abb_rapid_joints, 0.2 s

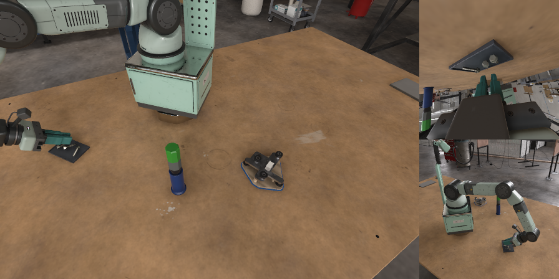R joints 31 76 -12 72 10 85 -8, 314 -277 47, -62 47 -64, -61 -80 0, 11. Camera 656 319 605, -65 -16 -75, -27 96 3
MoveAbsJ [31.0,75.5,-11.7,71.9,9.7,84.5,-7.6], vmax, fine, tool0;
g_MoveTo 10.9;

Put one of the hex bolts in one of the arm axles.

MoveAbsJ [31.0,76.0,-11.6,71.6,9.7,84.4,-7.6], vmax, fine, tool0;
